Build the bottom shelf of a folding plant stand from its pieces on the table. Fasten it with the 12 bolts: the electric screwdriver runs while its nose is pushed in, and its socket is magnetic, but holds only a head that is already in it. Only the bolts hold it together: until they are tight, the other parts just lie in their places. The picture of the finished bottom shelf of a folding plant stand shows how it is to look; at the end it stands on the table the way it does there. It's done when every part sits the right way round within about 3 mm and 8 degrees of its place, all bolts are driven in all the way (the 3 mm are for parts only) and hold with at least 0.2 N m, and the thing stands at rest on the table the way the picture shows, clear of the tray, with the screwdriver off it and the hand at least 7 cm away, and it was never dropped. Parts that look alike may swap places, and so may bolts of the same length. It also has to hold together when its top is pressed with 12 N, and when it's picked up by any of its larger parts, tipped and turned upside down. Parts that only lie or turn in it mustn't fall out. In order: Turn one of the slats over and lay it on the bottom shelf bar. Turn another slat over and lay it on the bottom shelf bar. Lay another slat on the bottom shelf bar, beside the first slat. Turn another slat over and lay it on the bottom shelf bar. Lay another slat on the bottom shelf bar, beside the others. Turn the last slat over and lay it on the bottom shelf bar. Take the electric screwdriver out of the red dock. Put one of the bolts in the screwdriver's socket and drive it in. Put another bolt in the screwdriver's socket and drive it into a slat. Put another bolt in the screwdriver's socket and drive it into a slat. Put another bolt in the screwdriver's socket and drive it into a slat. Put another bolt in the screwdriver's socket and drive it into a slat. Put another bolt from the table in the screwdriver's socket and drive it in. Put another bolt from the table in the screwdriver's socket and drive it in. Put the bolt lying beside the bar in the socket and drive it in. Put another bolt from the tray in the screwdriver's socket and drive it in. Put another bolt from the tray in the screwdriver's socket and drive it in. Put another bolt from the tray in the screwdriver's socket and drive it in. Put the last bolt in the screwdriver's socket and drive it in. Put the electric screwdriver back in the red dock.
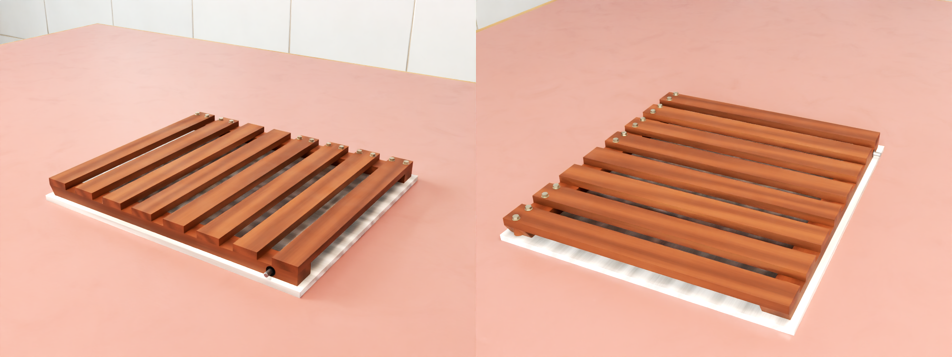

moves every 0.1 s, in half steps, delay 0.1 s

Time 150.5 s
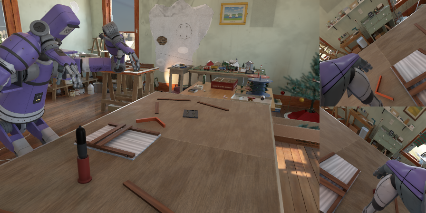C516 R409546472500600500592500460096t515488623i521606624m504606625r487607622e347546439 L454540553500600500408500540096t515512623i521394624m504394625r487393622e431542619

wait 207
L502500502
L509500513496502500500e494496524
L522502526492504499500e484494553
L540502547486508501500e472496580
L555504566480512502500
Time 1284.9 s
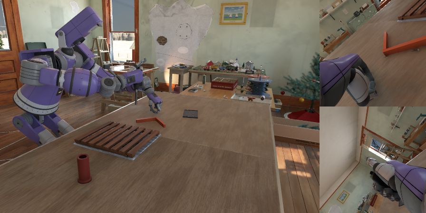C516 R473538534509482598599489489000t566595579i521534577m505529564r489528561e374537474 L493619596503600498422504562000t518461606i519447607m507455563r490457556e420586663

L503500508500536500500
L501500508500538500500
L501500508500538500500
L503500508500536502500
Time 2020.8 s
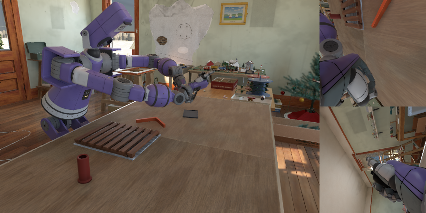C516 R559540554526428564596514478000t567595580i521535576m505529562r489526557e456559506 L550587565582552477546463581000t517460606i519448608m507455563r490457556e485540656

L500502498502488494500
L498502498505482490500
L496500498505478488500
L498500498505476486500e509504489
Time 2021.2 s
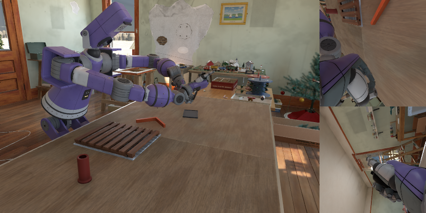C516 R559540554525428564596514478000t567595580i521534576m505529562r489526557e456559506 L550587565586549485538460583000t517460606i519448608m507455563r490457556e486540655

L498502498505476486500
L498500498505478486500
L500498498505482490500
L500500500502488494500
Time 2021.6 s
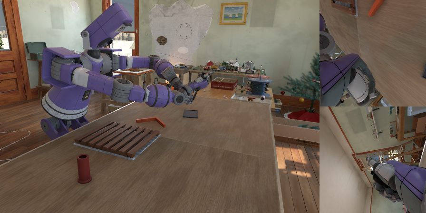C516 R559540554526428564596515478000t567595580i521535576m505529562r489526557e456560505 L550587565591542500521455587000t517460606i519448608m507455563r490457556e488542652

hold
hold
hold
hold
hold
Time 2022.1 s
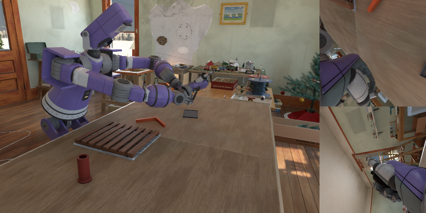C516 R559540554526427564596515478000t567595580i521535576m505529562r489526557e456560505 L550587565592538507513453587000t517460606i519448608m507455563r490457556e488543651

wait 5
L500500500500502500500
hold
L500500500500502500500
hold
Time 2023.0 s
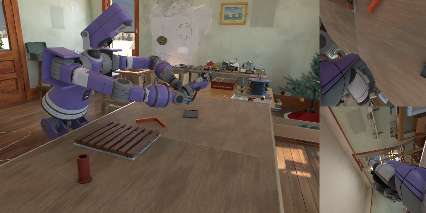C516 R559540554526427564596515478000t567595580i521535576m505529562r489526557e456560505 L550587565592538506514453587000t517460606i519448608m507455563r490457556e488543651

hold
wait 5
L500498500500498500500
L500498498502490496500
L500498496503482490500
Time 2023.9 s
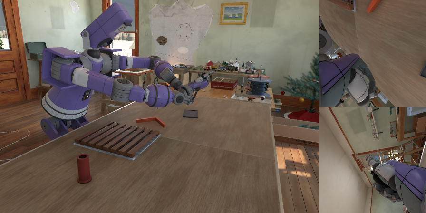C516 R559540554526427564596515478000t567595580i521534576m505529562r489526557e456560505 L551587565592538507513453587000t517460606i519448608m507455563r490457556e488543651

L500500496505478486500
L500500496505478486500
L500500496505478486500
L500500498505478486500
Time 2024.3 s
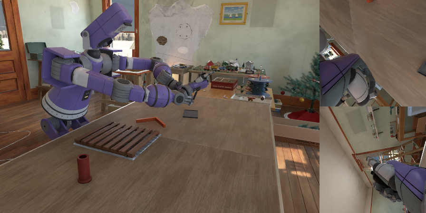C516 R559540554526427564596514478000t567595580i521534576m505529562r489526557e456560505 L551586565593529523495449586000t517460606i519448608m507455563r490457556e491545646

L500500498503482488500
L500500498503486492500
hold
hold
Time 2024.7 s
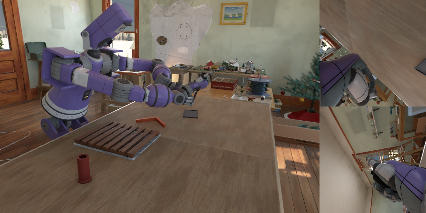C516 R559540554525427564596514478000t567595580i521534576m505529562r489526557e456560505 L551586565591522535481448583000t517460606i519448608m507455563r490457556e494547640

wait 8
L500498500
L500498500500502500500
L500498500500500500500
hold
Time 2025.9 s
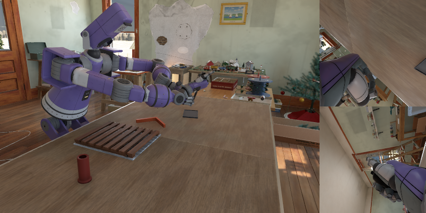C516 R559540554525427564596514478000t567595580i521534576m505529562r489526557e456560505 L551586565591522534481448583000t517460606i519448608m507455563r490457556e494547640

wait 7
L500500500
hold
L500502502500502500500
hold
hold
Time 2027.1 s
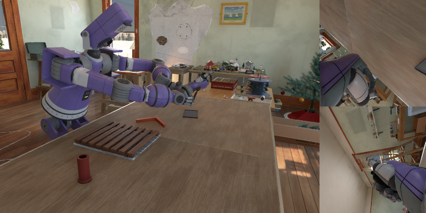C516 R559540554525428564596514478000t567595580i521534576m505529562r489526557e456560505 L551586565591522534481448583000t517460606i519448608m507455563r490457556e494548640

L500500500500500502500
hold
hold
hold
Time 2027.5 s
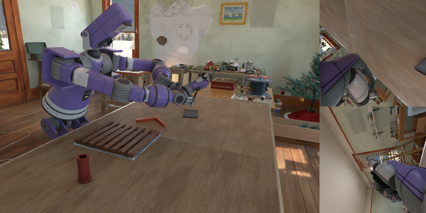C516 R559540554526427564596514478000t567595580i521534576m505529562r489526557e456560505 L551586566591522534482448583000t517460606i519448608m507455563r490457556e494547640

R500498500500500502500
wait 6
L498500502
hold
hold
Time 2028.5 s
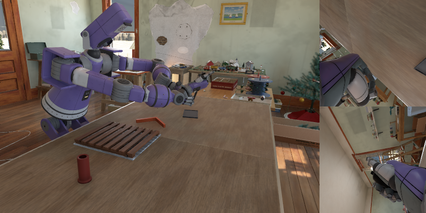C516 R559540554526427564596515478000t567595580i521534576m505529562r489526557e456560505 L551586566591522534482448583000t517460606i519448608m507455563r490457556e494547640

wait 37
Li504515488
hold
hold
hold
hold
Lt502485490
hold
hold
hold
hold
hold
hold
hold
hold
hold
hold
hold
hold
hold
hold
hold
hold
hold
hold
hold
hold
hold
hold
Lt501487492i503514490
Lt501490494i503511492
L502502500t501494496i502507495
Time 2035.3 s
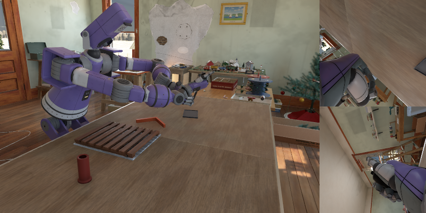C516 R559540554526427564596515478000t567595580i521534576m505529562r489526557e456560505 L550586566591522534482448583000t517460606i519448608m507455563r490457556e494547640

Lt500499499i500501499
Lt500501500i499499500
L500500500t500502500
Lt500503500i499497500
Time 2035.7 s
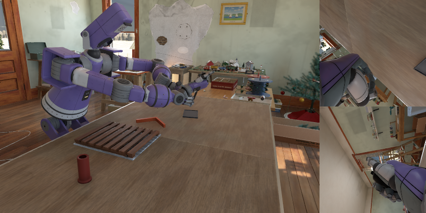C516 R559540554526427564596515478000t567595580i521534576m505529562r489527557e456560505 L551586566591523534482448583000t517461606i519448608m507455563r490457556e494548640

Lt500503500i499497500
Lt500505500i499493500m500501503r500501503
Lt500503500m500501507r500502506
Lt501502500m500501509r500502508
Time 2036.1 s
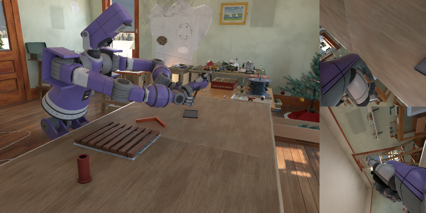C516 R559540554526427564596515478000t567595580i521534576m505529562r489526557e456560505 L551586566591522534482448583001t517465606i518443608m507456564r490458557e494548640

Li500499500
R502496498 L494498498m499500505r500500504
R502492496 L482496495e502492498
R505482492 L471492490r500500502
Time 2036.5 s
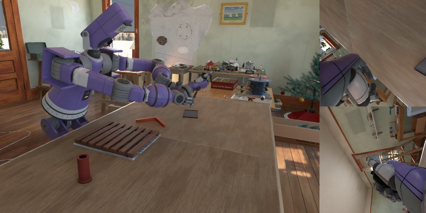C516 R560539554526427564596515478000t567595580i521534576m505529562r489526557e456560505 L550586565591522534482448583003t518466606i518440608m506457573r490459564e494548640

R507470485 L457490485
R508460479 L453486484496500504500
R508454477 L457476491491498513500
R502458474498500500500 L464468499486494523500
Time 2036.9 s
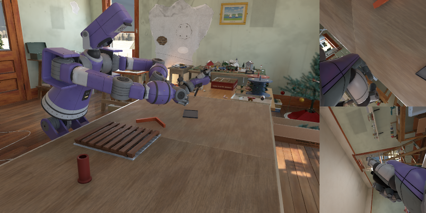C516 R561533550526427564596515478000t567595580i521534576m505529562r489526557e456557503 L541584563591525533483449585003t518466606i518440608m506457573r490460566e495547639

R480478472492500497500 L473466506484492529500
R460498469488502495500 L479466508484492531500
R444516470486502495500e464512421 L483466507481492533500
R436526475484500495500 L485466507481492533500
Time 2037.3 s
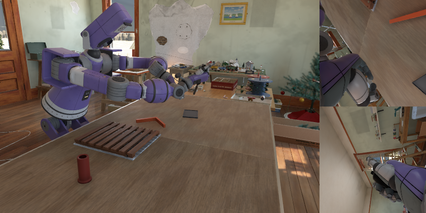C516 R556530544525431568596512476000t567595580i521534576m505529562r489526557e454555493 L535577564582547533489457589003t518466606i518440608m506457573r490460566e494542642

R434530477482500495500 L485464509482492531500
R434530477484500495500 L483466509482492531500
R434530477485500493500 L483466509482492531500
R434532475483500493500 L483466511482492531500
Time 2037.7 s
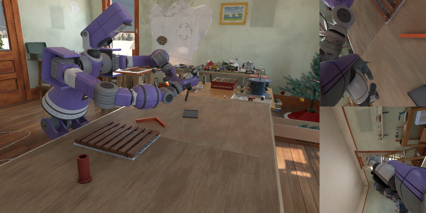C516 R544535540524437574596507474000t567595580i521534576m505529562r489526557e444559478 L531571565568567530492466594003t518466606i518440608m506457573r490460566e492538645

R436528477485500493500 L485468511482494531500
R433530479485500493500e452502450 L487466513481494533500
R433530481483500493500 L487468513481492533500e491486515
R433532479482500495500 L485468511484492531500
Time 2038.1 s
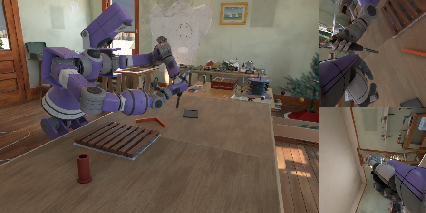C516 R529542535522445580596499473000t567595580i521534576m505529562r489526557e433562467 L527565567549584522494478597003t518466606i518440608m506457573r490460566e490536649

R433530479484500495500 L483466511482492531500
R433528479485500493500e446492466 L485466511481492533500
R435530479483500493500 L487470511481492533500
R437528479485500493500 L487470509482492531500
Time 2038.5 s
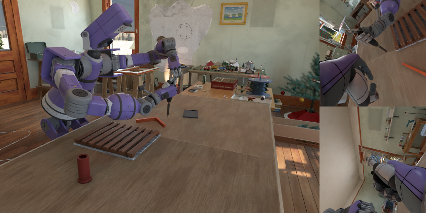C516 R514550530521455587596491473000t567595580i521534576m505529562r489526557e422562458 L523557569524596511492491599003t518466606i518440608m506457573r490460566e488534652

R445530482486500495500 L487472509484492531500
R455528484488500497500 L487470511484494531500
R471528490492500497500 L485472513482494531500
R482530495494498498500 L485472513482492531500
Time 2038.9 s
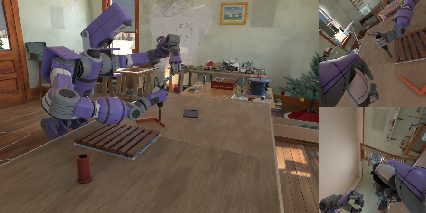C516 R504555526520462590595486473000t567595580i521534576m505529562r489526557e411562452 L519552570504600500488500599003t518466606i518440608m506457573r490460566e486533654

R492532497 L487472511482492531500
R496532498 L489474509484494529500
R500524502 L491480507488496521500
R500516502 L492488505493496515500
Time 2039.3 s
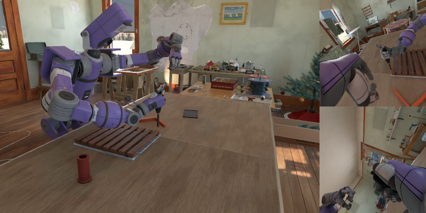C516 R501563525519464591595485474000t567595580i521534576m505529562r489526557e410563452 L515545572480597485481511598003t518466606i518440608m506457573r490460566e484534657

R500508502 L496494504
hold
hold
hold
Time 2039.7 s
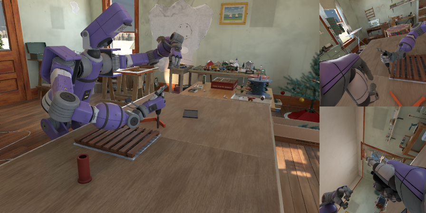C516 R501565526519464591595485474000t567595580i521534576m505529562r489526557e410565453 L514544573476596483479512597003t518466606i518440608m506457573r490460566e484535658

hold
hold
hold
hold
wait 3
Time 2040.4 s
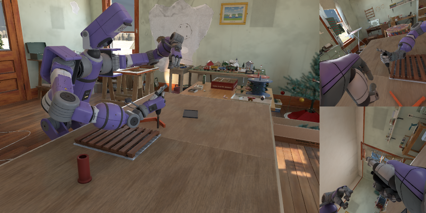C516 R501565526519464591595485474000t567595580i521534576m505529562r489526557e410565453 L514544573476596483479512597003t518466606i518440608m506457573r490460566e484535657

hold
hold
hold
hold
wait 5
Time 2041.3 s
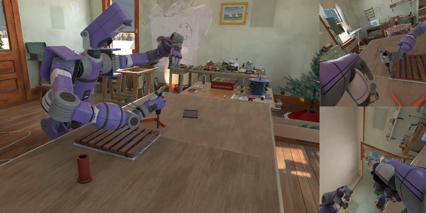C516 R501565526519464591595485474000t567595580i521534576m505529562r489526557e410565453 L514544573476596483479512597003t518466606i518440608m506457573r490460566e484535657

hold
hold
hold
hold
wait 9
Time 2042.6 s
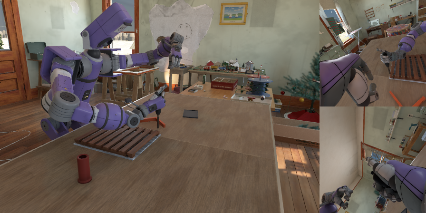C516 R501565526519464591595485474000t567595580i521534576m505529562r489526557e410565453 L514544573476596483479512597003t518466606i518440608m506457573r490460566e484535657

hold
hold
hold
hold
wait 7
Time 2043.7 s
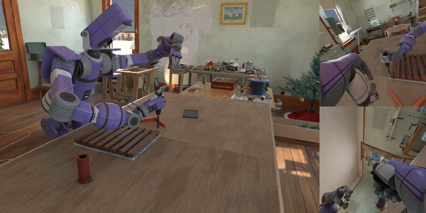C516 R501565526519464591595485474000t567595580i521534576m505529562r489526557e410565453 L514544573476596483479512597003t518466606i518440608m506457573r490460566e484535657

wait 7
R500500500498502500500
R502502500498506500500
R500504500498504500500e502498500
hold
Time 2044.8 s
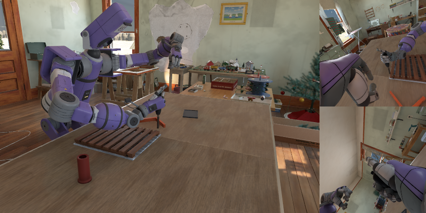C516 R501565525521464591595485472000t567595580i521534576m505529562r489526557e410565453 L514544573476596483479512597003t518466606i518440608m506457573r490460566e484535657

R500500500498498500500
R500500502500496500500
R498502502500496500500
hold
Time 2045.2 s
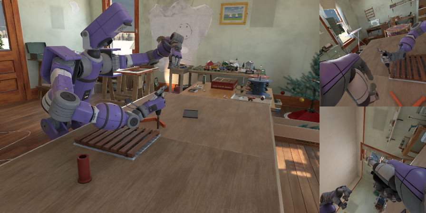C516 R501565526520464591595484473000t567595580i521534576m505529562r489526557e411564453 L514544573476596483479512597003t518466606i518440608m506457573r490460566e484535657

R498502500498498500500
R500500500
hold
hold
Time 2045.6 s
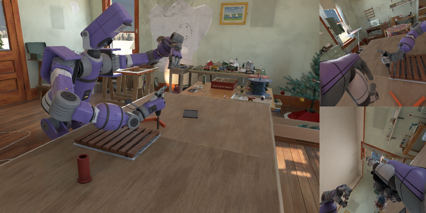C516 R501566526519464592595484474000t567595580i521534576m505529562r489526557e411564453 L514544573476596483479512597003t518466606i518440608m506457573r490460566e484535657

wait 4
R500500502
R500504502
R500508500
R500512500
R500514500
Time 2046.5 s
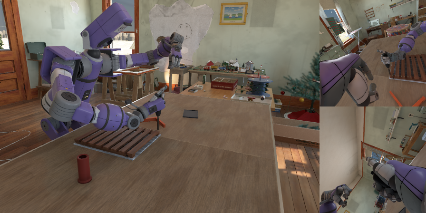C516 R501567526519464592595484474000t567595580i521534576m505529562r489526557e411564453 L514544573476596483479512597003t518466606i518440608m506457573r490460566e484535657

R500514500
R500516500
R500516500
R500516498
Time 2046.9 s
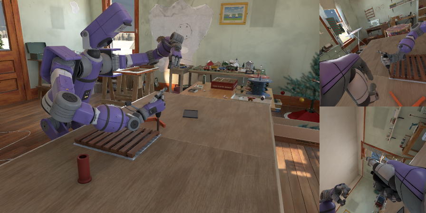C516 R501569526518465592595483475000t567595580i521535576m505529562r489526557e411565454 L514544573476596483479512597003t518466606i518440608m506457573r490460566e484535657

hold
hold
hold
hold
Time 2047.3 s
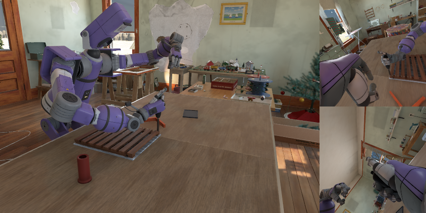C516 R501569526518466592595483475000t567595580i521535576m505529562r489526557e412565454 L514544573476596483479512597003t518466606i518440608m506457573r490460566e484535657

hold
hold
R500512498
hold
